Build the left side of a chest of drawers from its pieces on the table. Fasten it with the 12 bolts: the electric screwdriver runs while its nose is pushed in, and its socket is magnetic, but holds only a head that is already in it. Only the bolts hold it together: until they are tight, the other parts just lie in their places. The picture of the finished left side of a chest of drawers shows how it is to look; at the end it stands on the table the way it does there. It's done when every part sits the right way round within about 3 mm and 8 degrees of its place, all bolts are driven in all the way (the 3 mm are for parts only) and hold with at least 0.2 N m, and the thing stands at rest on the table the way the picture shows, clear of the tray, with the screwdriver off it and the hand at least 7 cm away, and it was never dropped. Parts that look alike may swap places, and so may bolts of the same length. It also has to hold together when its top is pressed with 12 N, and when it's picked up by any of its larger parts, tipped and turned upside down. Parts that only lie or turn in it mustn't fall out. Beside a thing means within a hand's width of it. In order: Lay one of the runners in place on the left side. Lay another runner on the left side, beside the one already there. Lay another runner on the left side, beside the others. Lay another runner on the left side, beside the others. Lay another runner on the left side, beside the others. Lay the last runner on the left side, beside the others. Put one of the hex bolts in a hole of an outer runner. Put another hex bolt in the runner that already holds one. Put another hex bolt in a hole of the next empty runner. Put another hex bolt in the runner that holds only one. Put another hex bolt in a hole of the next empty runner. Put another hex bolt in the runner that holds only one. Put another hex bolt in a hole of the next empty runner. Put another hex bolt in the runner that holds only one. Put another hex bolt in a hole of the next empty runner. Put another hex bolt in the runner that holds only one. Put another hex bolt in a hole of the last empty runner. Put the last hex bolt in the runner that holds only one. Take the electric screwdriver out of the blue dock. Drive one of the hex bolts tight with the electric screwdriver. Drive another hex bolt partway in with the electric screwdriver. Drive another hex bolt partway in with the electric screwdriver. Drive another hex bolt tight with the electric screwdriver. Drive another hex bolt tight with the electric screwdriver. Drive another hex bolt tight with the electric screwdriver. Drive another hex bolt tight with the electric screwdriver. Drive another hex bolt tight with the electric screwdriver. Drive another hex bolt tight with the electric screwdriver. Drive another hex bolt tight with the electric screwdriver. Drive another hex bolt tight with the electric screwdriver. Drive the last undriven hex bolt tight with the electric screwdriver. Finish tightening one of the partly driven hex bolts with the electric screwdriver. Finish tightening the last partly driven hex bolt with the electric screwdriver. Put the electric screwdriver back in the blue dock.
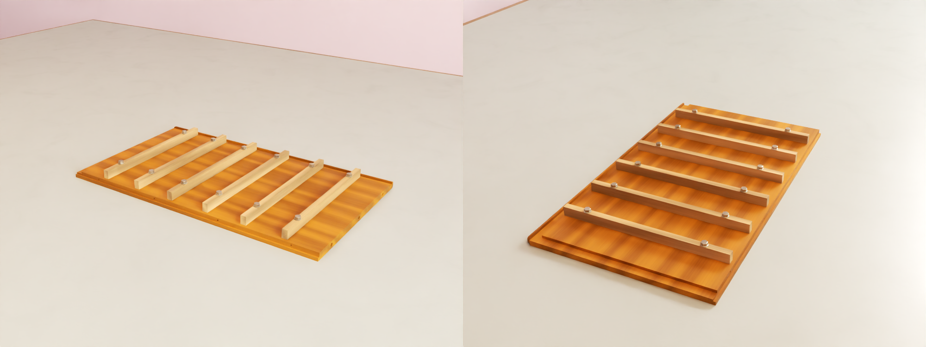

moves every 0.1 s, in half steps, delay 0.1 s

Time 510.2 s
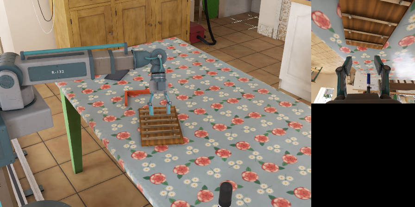C530 R499697575503590456596510526060e473646597

R541466372511486505500
R540470374511486505500
R539472376511488505500
R538472377511488505500
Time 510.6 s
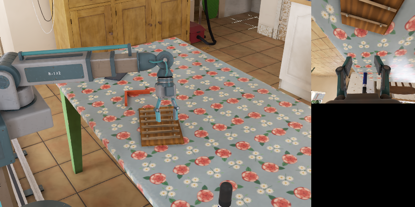C530 R506692554503593462593511534060e479640576

R539470378511488505500
R539470378511486505500
R541472380511486505500
R541470380511486505500
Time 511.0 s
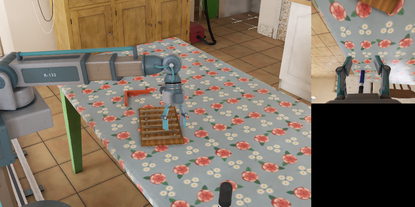C530 R513687533502595469590511542060e486635556

R544468379511488505500
R545470377512488504500
R545472377512488504500
R544472375510486502500
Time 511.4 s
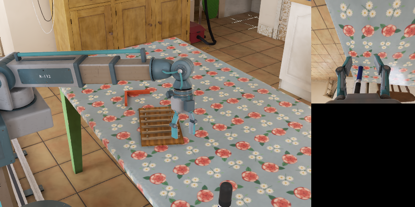C530 R520682513502597476586511549060e494630535

R544470375510486502500
R544470372512486504500
R545470370512486504500
R545472370512486504500
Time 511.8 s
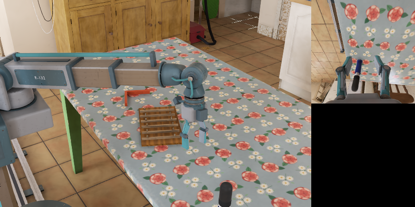C530 R527677492501599483582509557060e502624513

R543472373512486501500
R541472375512488501500
R542472378512488501500
R541474382510488502500
